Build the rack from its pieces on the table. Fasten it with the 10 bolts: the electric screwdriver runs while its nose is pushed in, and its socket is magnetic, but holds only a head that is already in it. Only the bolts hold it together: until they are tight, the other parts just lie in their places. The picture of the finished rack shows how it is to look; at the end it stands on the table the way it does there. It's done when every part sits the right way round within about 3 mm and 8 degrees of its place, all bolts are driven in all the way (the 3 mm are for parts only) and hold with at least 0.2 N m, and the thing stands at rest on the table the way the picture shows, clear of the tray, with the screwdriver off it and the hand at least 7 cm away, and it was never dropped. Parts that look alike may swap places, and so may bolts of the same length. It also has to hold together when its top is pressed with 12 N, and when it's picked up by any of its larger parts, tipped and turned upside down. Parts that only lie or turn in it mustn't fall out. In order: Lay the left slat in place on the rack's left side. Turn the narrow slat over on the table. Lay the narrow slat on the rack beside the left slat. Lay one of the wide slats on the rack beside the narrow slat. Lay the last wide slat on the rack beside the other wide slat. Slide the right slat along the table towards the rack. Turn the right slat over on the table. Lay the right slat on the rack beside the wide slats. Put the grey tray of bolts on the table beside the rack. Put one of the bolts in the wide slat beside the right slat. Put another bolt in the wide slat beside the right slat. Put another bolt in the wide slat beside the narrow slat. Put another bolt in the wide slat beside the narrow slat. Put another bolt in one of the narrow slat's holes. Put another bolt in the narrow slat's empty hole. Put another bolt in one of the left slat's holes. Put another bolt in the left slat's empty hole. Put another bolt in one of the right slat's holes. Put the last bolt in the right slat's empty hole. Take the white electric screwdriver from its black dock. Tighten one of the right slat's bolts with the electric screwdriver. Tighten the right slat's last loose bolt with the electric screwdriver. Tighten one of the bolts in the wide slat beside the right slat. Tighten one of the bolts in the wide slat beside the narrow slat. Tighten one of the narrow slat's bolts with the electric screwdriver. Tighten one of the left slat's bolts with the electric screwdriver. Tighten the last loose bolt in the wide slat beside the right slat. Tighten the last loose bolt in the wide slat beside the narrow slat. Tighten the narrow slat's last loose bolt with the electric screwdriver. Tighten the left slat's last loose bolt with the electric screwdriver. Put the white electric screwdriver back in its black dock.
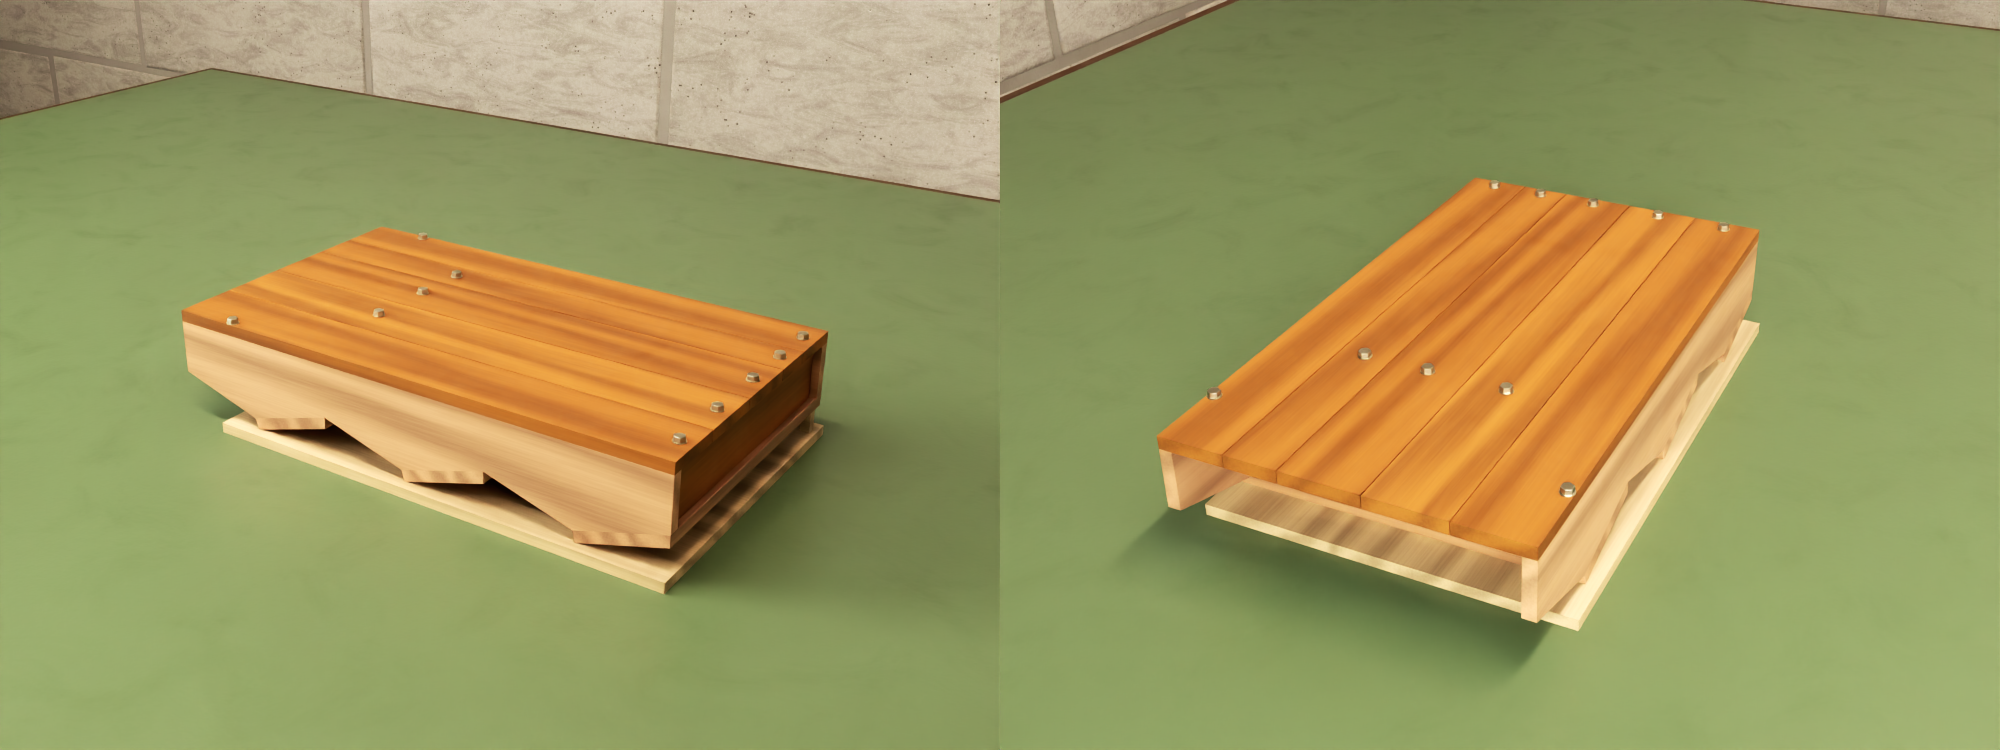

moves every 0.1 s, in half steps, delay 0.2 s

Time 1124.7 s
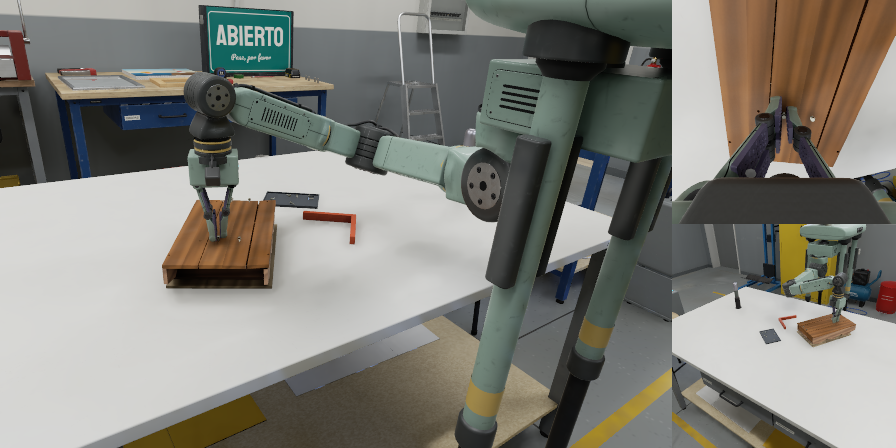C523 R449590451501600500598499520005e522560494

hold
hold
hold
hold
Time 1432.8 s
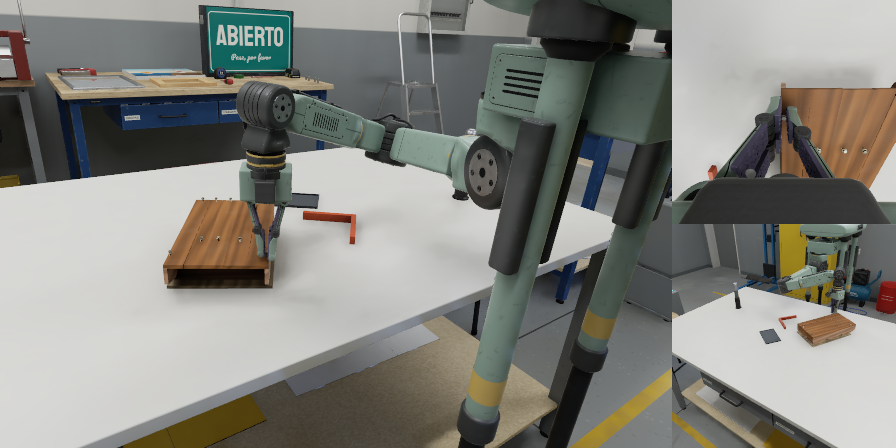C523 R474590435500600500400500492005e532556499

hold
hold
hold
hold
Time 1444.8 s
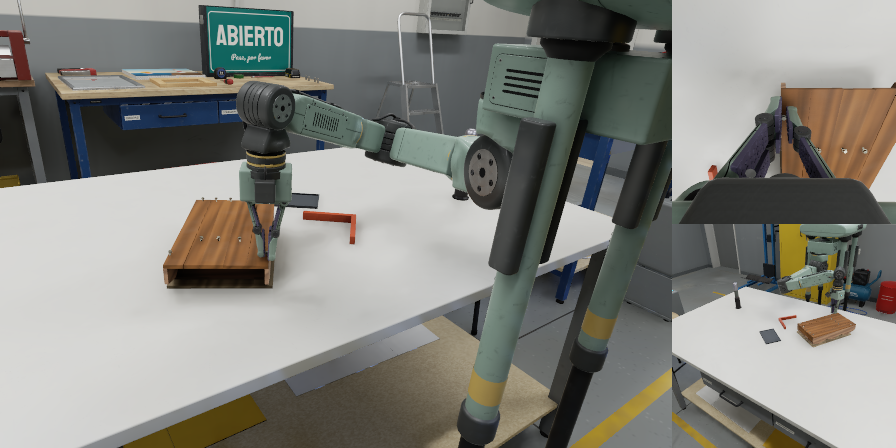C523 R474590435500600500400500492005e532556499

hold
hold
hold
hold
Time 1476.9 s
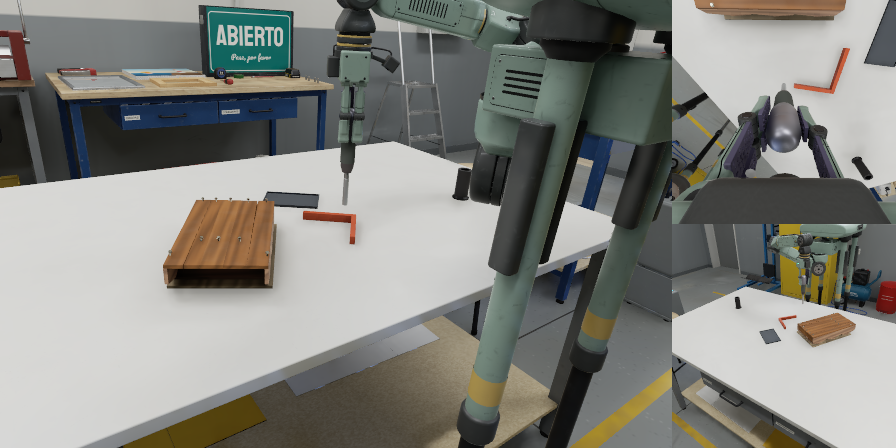C523 R505546473501600500491500600033e587504496

R429502421e390508515
R426504423e387510506
R428504425
R430504424e388512490
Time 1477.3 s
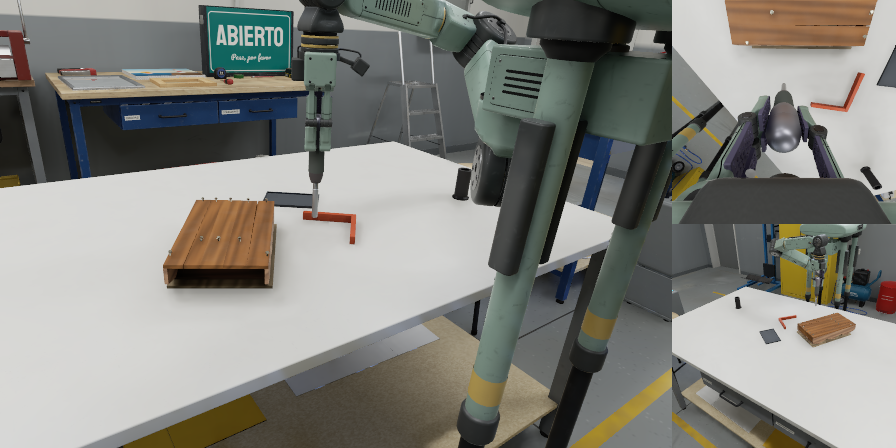C523 R490547456501600500491500600033e564505498

R436506430500502502500
R447516441
R463522461
R480522480
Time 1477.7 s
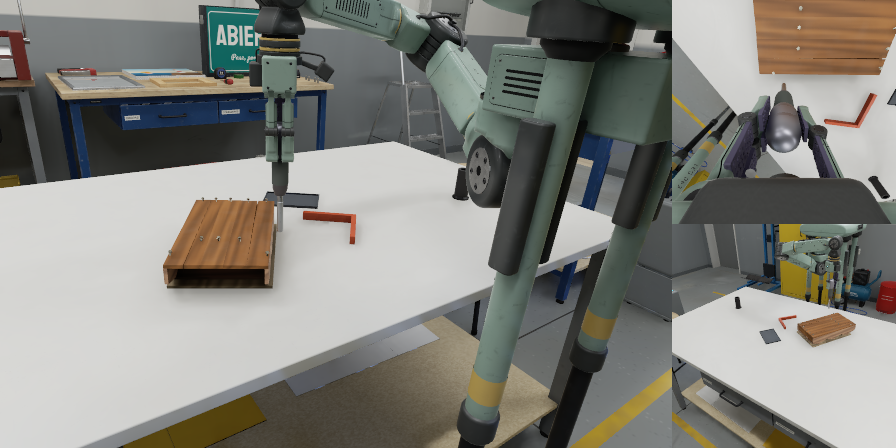C523 R476548441501600500491500600033e543505495

R492518495
hold
hold
hold
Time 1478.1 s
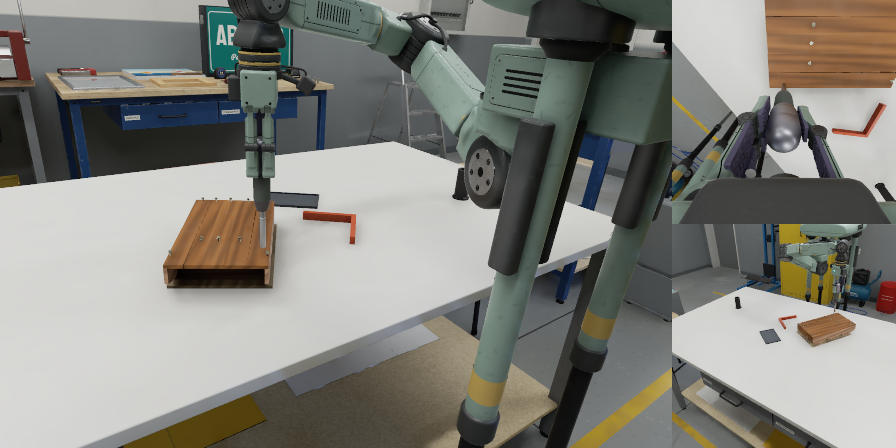C523 R472553437500600500491500600033e540507494

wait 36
R502500500
R504502500
R508502501
R510504501
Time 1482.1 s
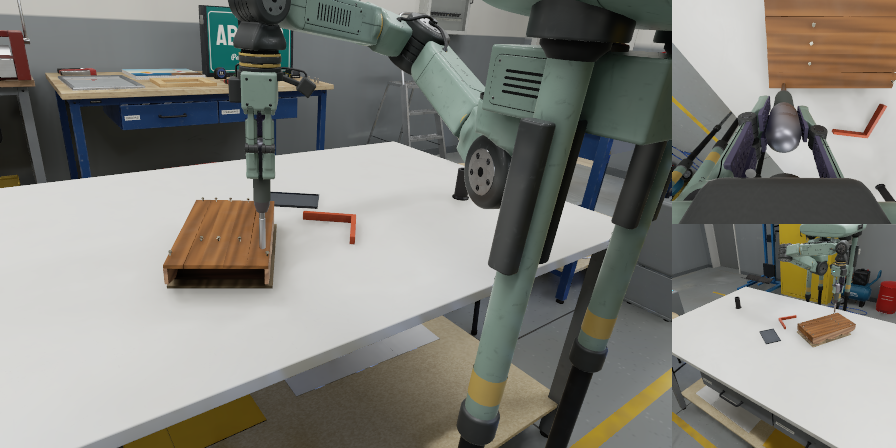C523 R472553437500600500491500600033e540507495

R512504501500500502500
R508504501
R504504500
R502506500
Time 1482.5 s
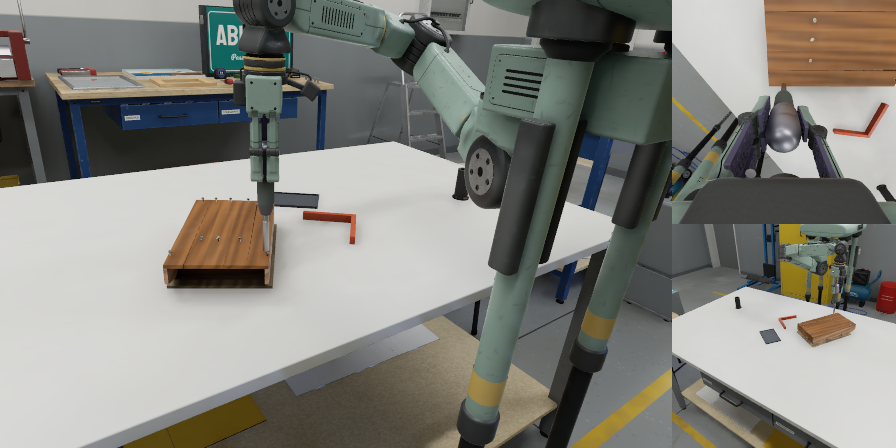C523 R474554437499600500491500600033e542507496

R500506500
R500508500
R500510500
hold
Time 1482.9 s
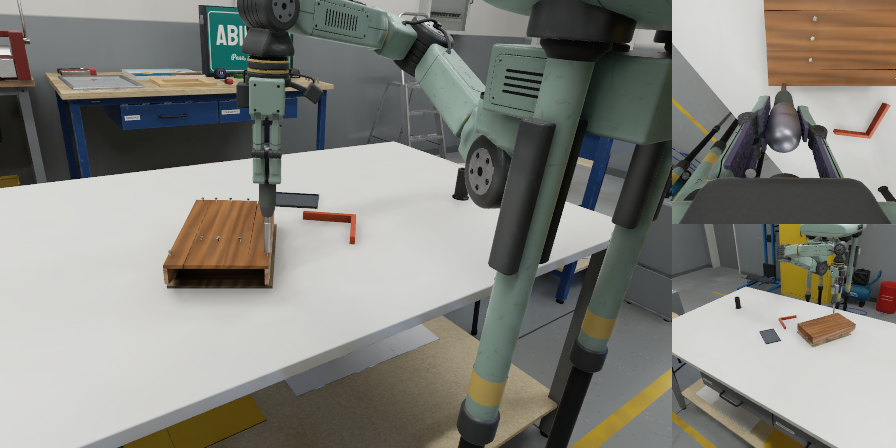C523 R474555437499600500492500600033e543508496

hold
hold
hold
R500502500
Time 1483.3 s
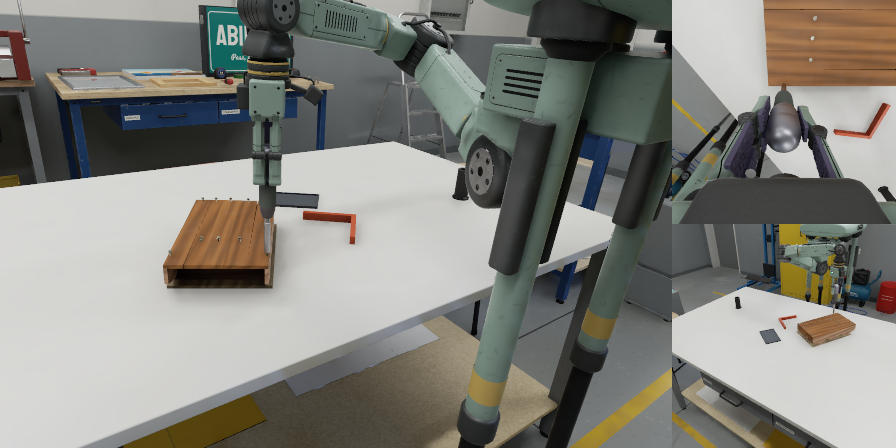C523 R475556437499600500491500600033e542508496

R500498500
hold
hold
hold
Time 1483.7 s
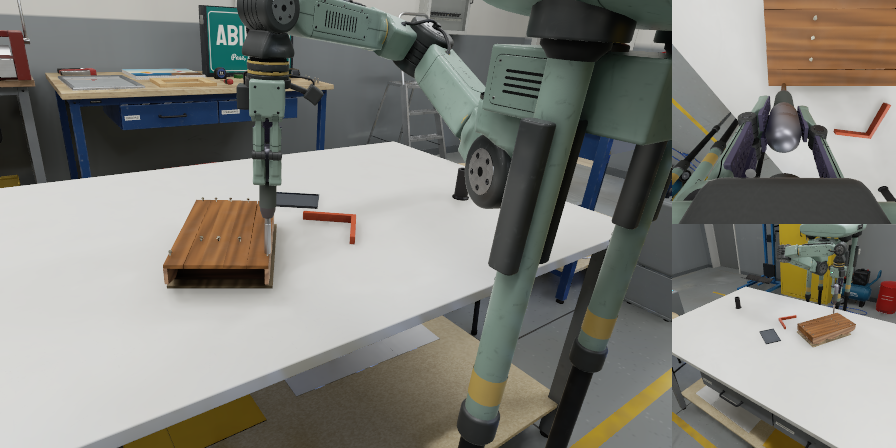C523 R475555437499600500491500600033e542508496

hold
Re440620521
hold
hold
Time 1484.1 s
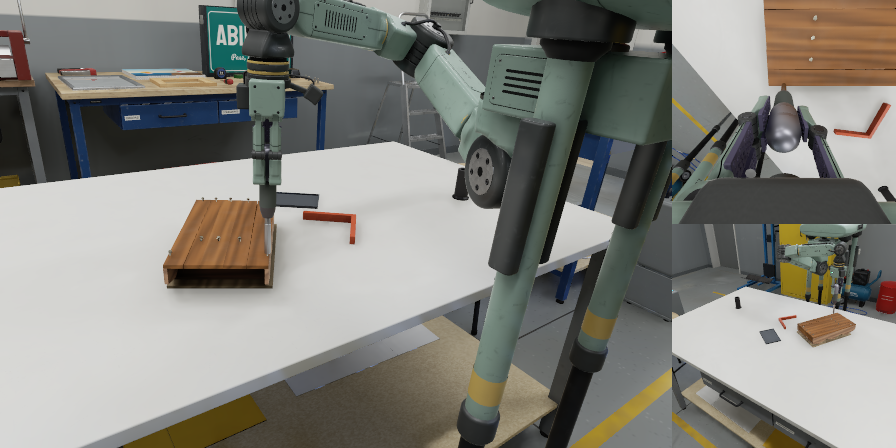C523 R475555438499600500492500600033e539515498

hold
hold
hold
hold
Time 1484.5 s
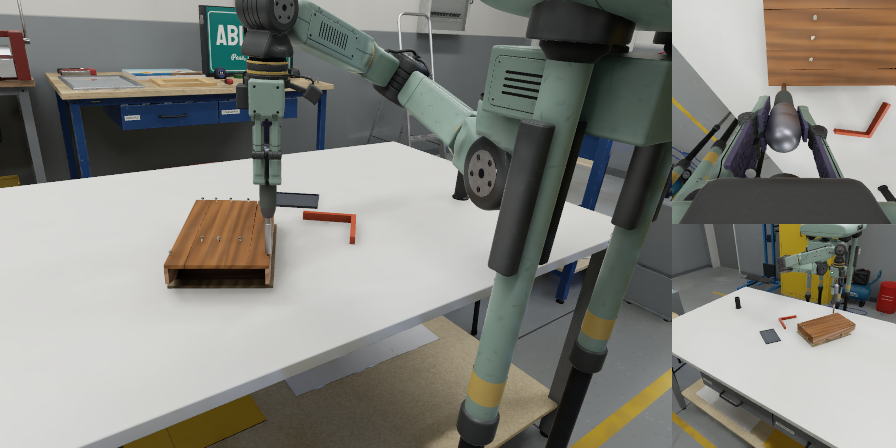C523 R475555437499600501491499600033e535523498

hold
hold
hold
hold
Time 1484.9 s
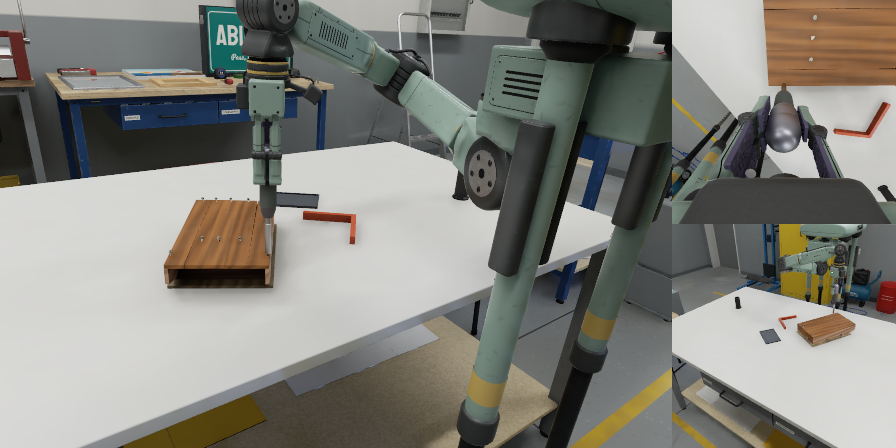C523 R475555438500600500492500600033e535523498

hold
hold
hold
hold
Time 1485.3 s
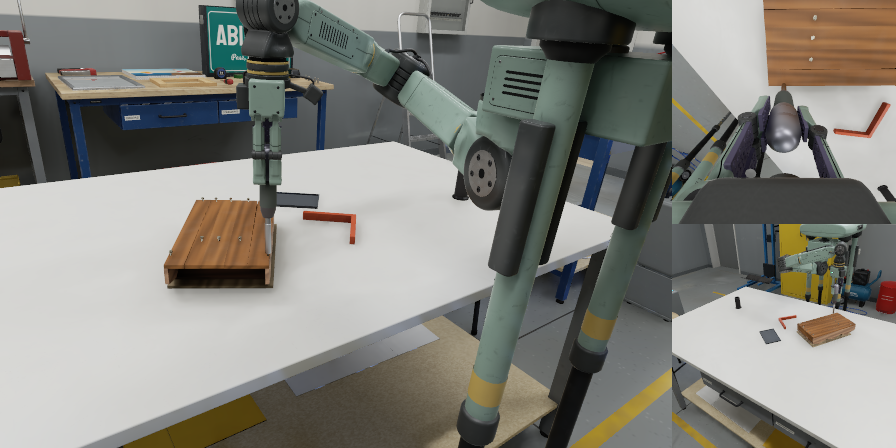C523 R475555438500600500492500600033e535523498

hold
hold
hold
hold
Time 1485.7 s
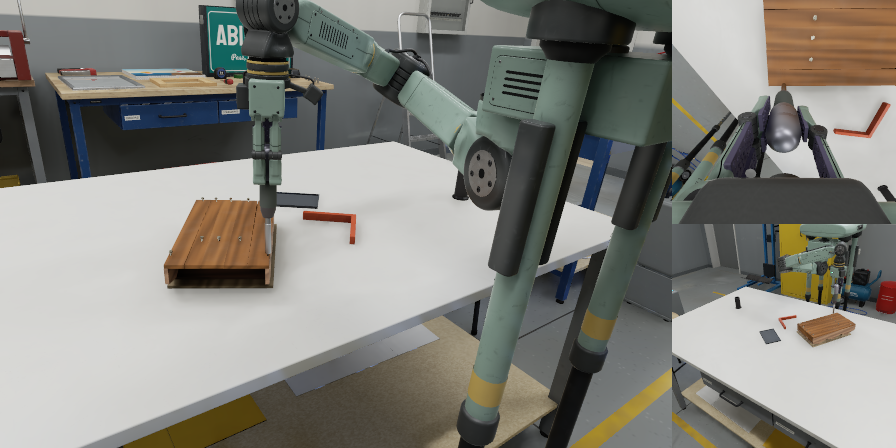C523 R475555438500600500492500600033e535523498

hold
hold
hold
hold
hold
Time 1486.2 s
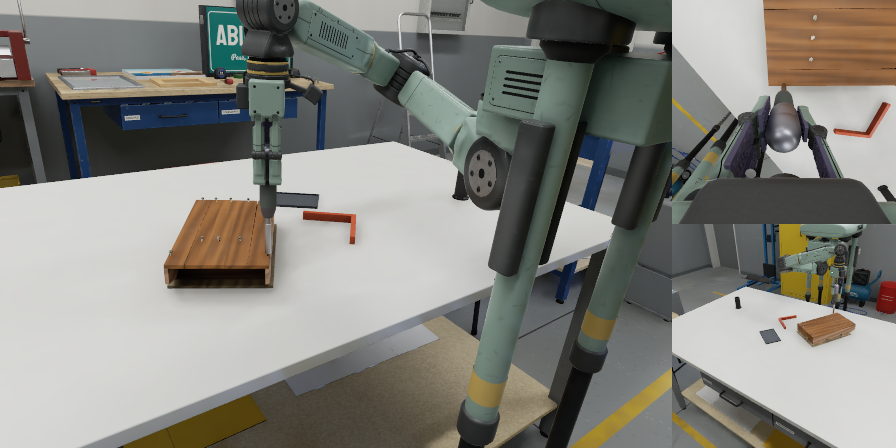C523 R475555438500600500492500600033e535523498

hold
hold
hold
hold
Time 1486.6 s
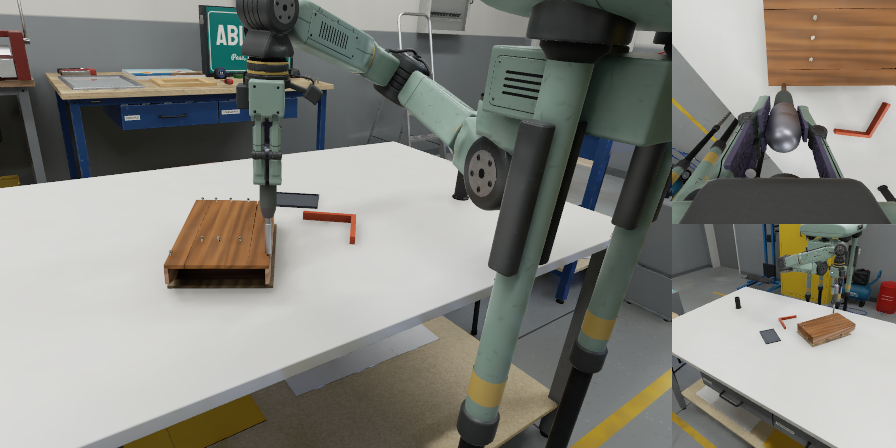C523 R475555438500600500492500600033e535523498

hold
hold
hold
hold
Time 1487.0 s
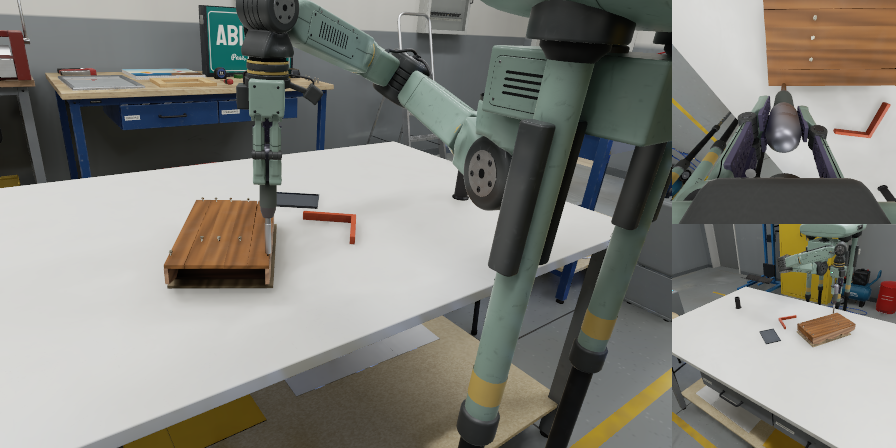C523 R475555438500600500492500600033e535523498

hold
hold
R500502500
R500506500
R500508500
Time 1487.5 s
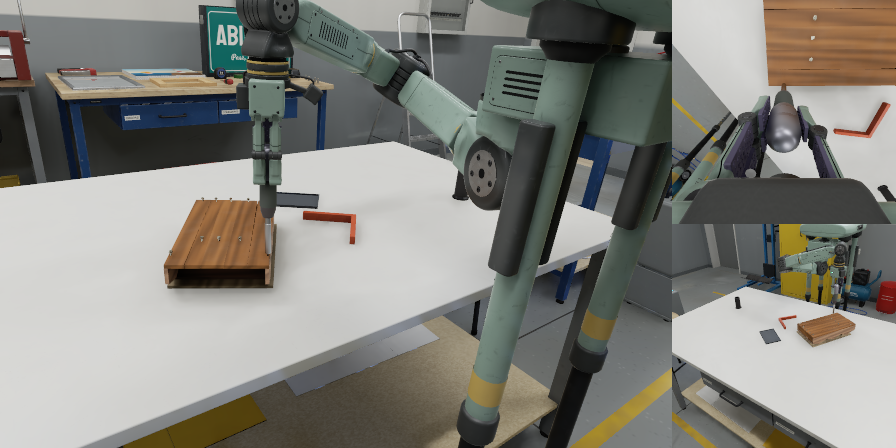C523 R475555438500600500491500600033e535523498

hold
R498506500
hold
hold
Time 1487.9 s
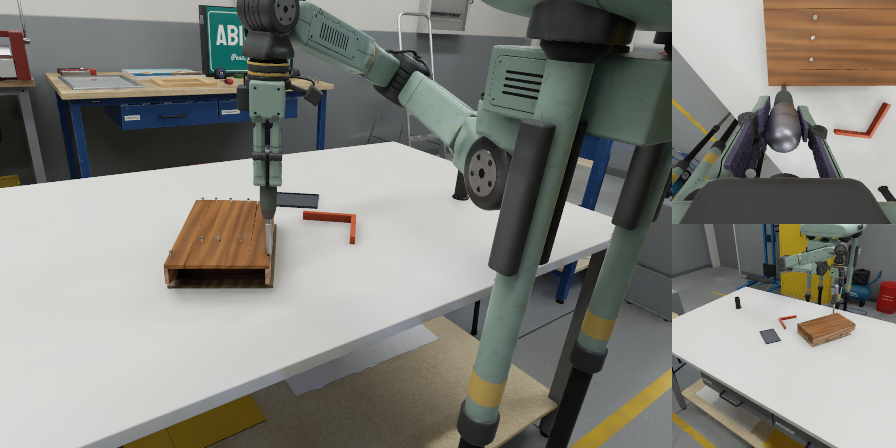C523 R475556437500600500491500600033e535523499

R500506500
hold
hold
R498506500
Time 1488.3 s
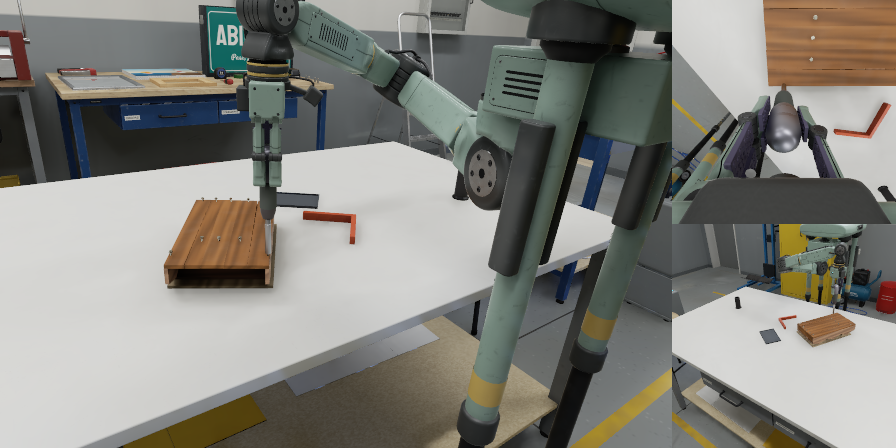C523 R475556437499600500491499600033e535523499

hold
hold
R500506500
hold
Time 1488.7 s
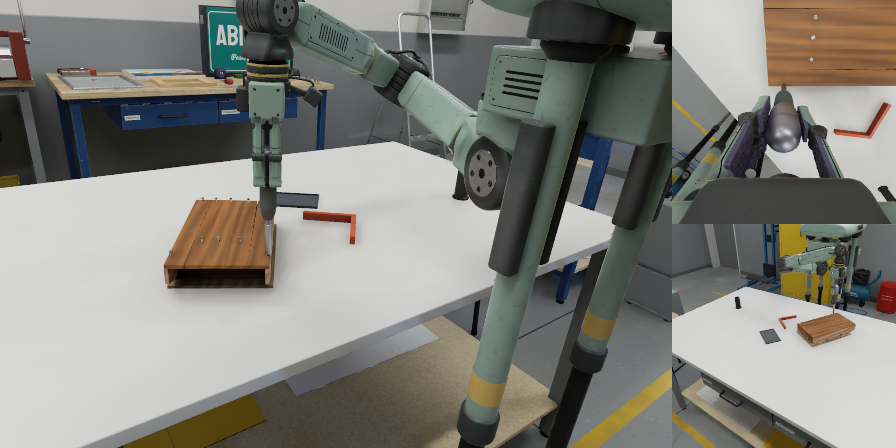C523 R475556437500600501491499600033e535523499

hold
hold
R498506500
hold
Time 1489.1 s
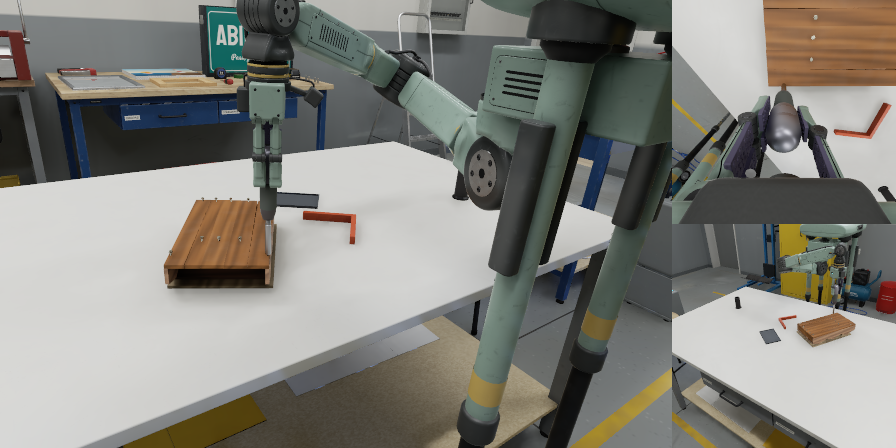C523 R475556437499600501491499600033e535523499

hold
R500506500
hold
hold
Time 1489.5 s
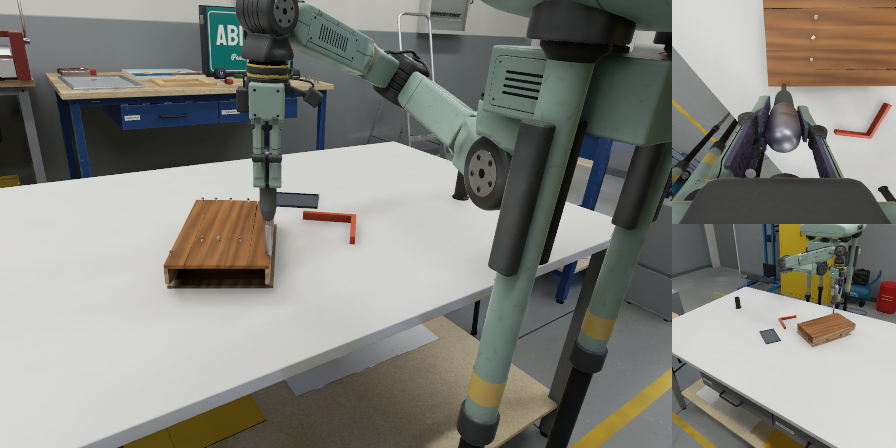C523 R475557437500600501491499600033e535524499

R498506500
hold
hold
R500506500
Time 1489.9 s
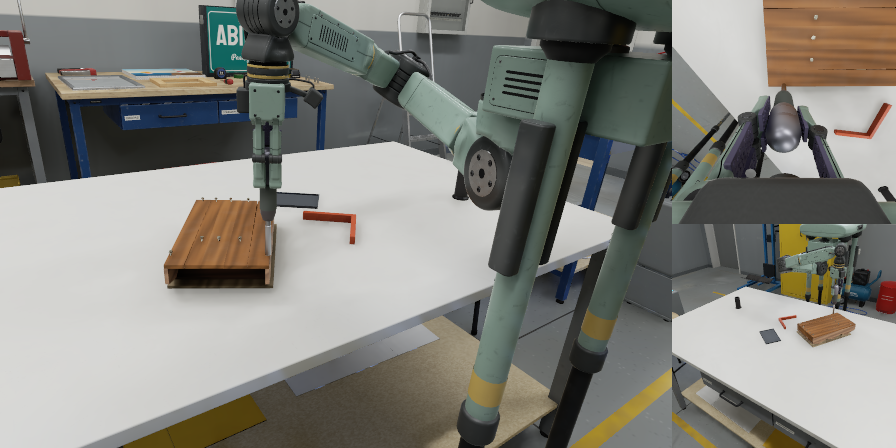C523 R475557437500600501491499600033e535524499

hold
hold
R498506500
hold
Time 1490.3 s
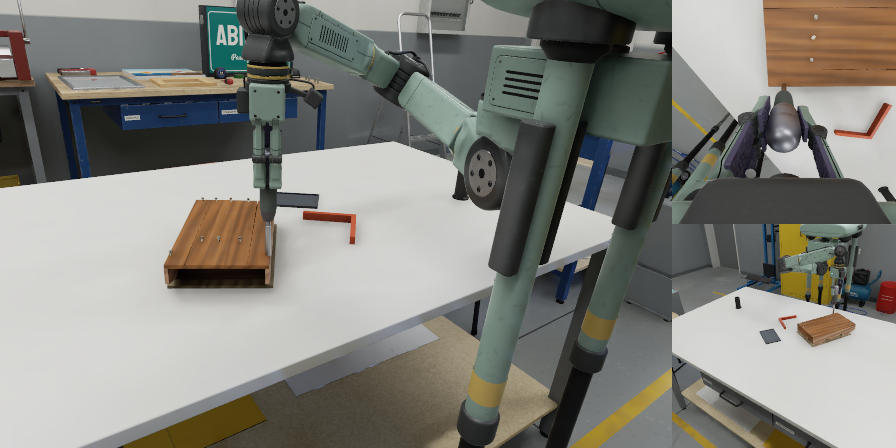C523 R475557437499600501491499600033e535524499

R500506500
R500506500
hold
hold
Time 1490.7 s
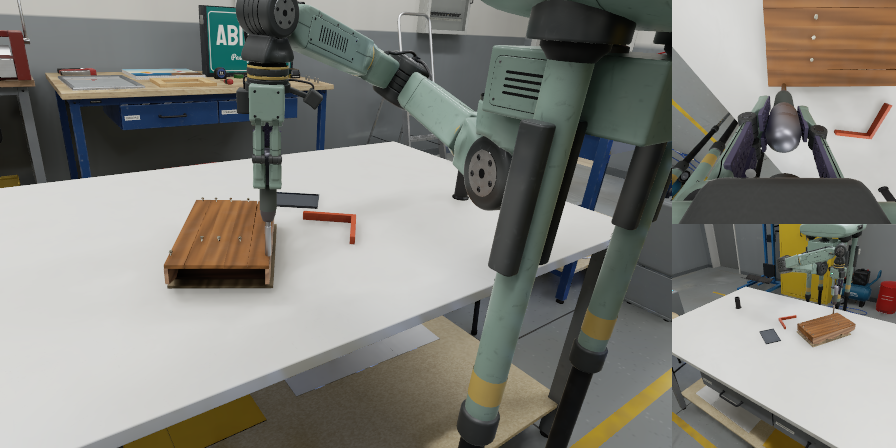C523 R475557437499600501491499600033e535524499

R500506500
R500508500
hold
hold
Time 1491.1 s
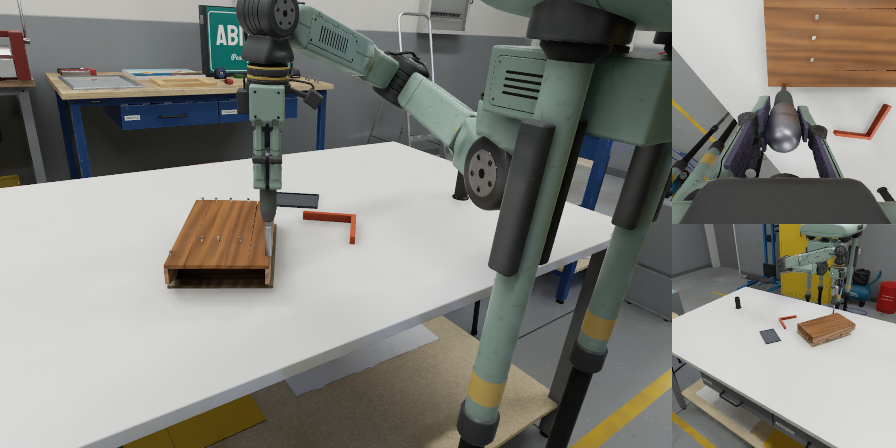C523 R475557437499600501491499600033e535524499

hold
hold
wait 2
R498508500
hold
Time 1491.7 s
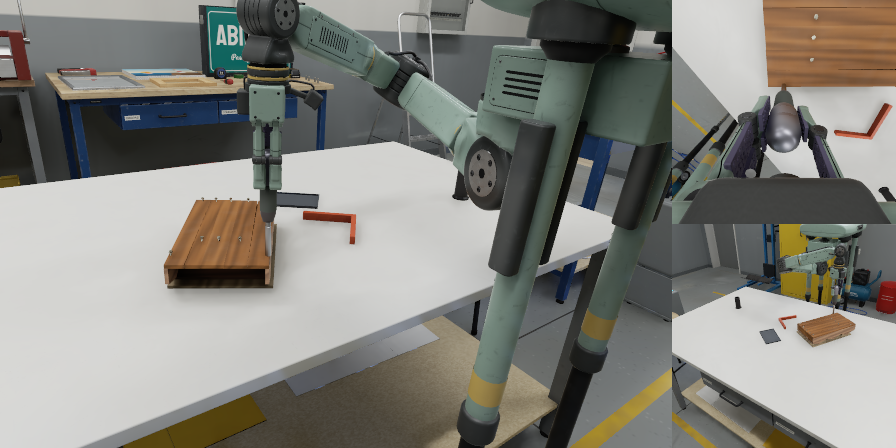C523 R475557437499600501491499600033e535524499

hold
hold
hold
hold
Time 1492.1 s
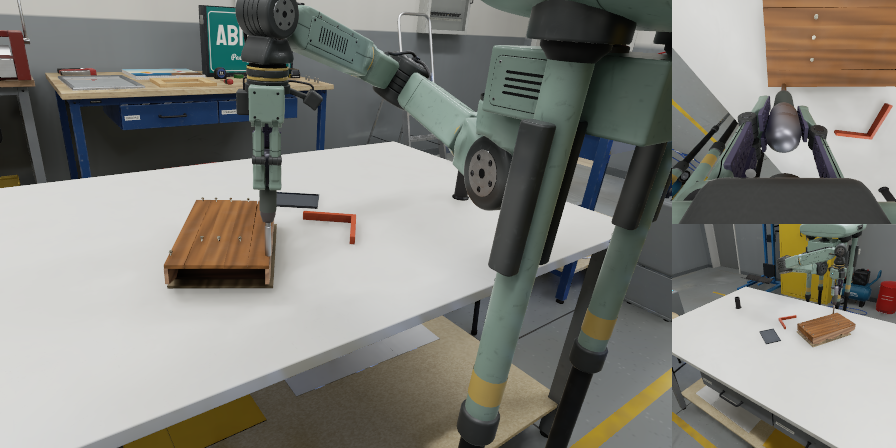C523 R475557437500600501491499600033e535524499

Re446612495
hold
hold
R500506502
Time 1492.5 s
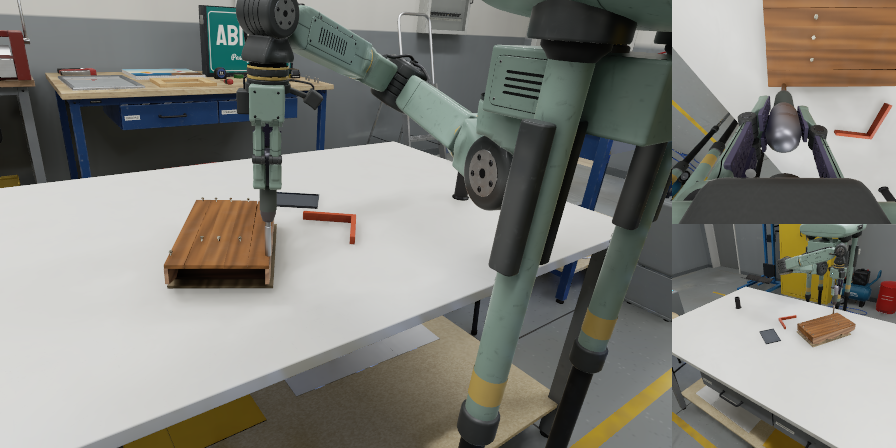C523 R475557437499600501491499600033e527537498

hold
hold
hold
hold
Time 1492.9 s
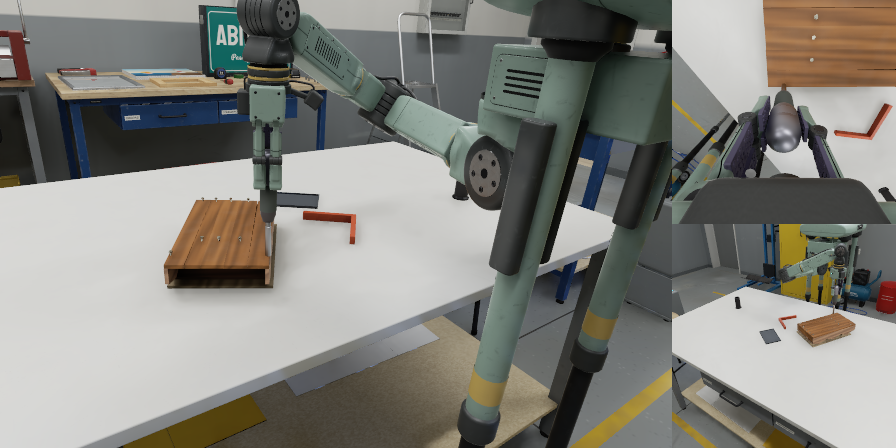C523 R475557437499600500491500600033e528537498

hold
hold
hold
hold
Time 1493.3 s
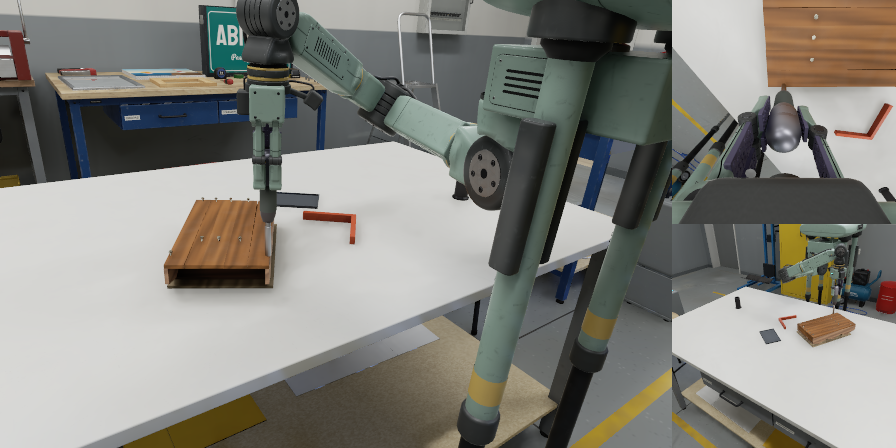C523 R475557437499600500491500600033e528537498

hold
hold
hold
hold
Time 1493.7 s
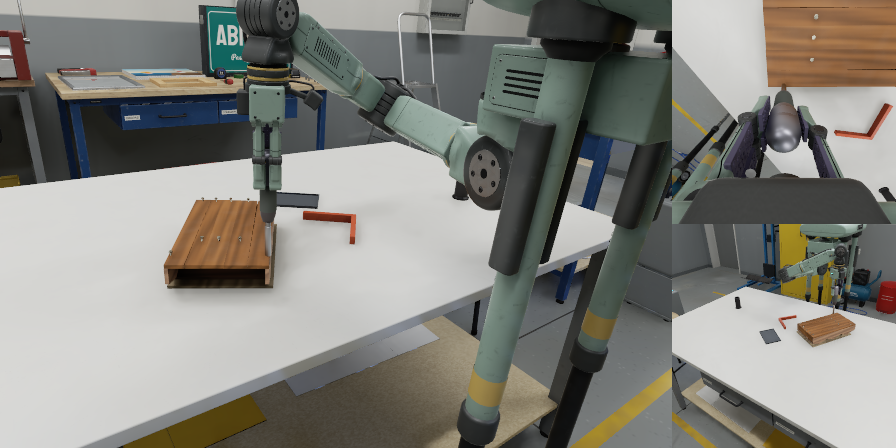C523 R475557437499600500491500600033e528537498

hold
hold
hold
hold
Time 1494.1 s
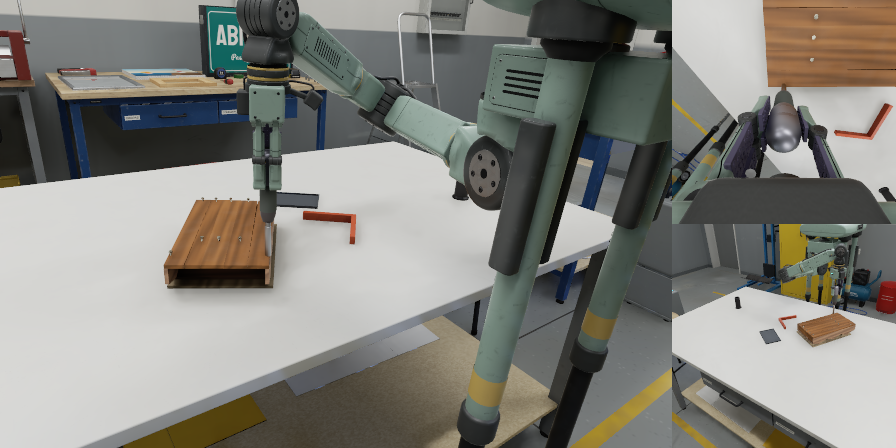C523 R475557437499600500491500600033e528537498

hold
hold
hold
hold
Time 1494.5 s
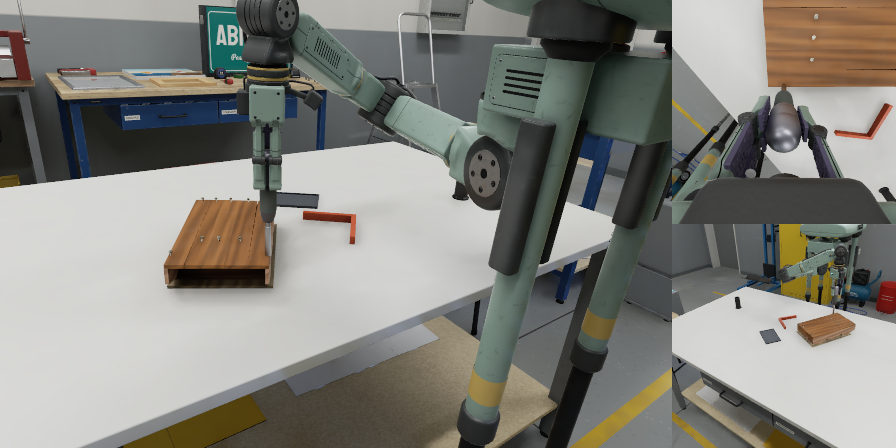C523 R475557437499600500491500600033e528537498

hold
hold
hold
hold
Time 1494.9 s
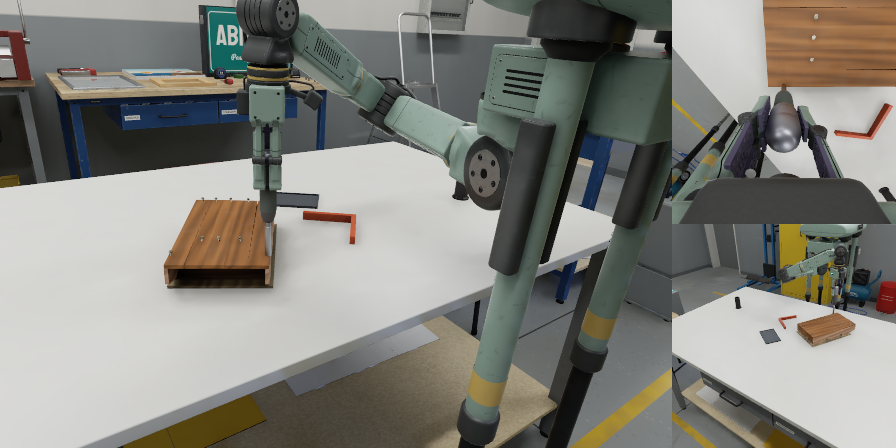C523 R475557437499600500491500600033e528537498

hold
hold
hold
hold
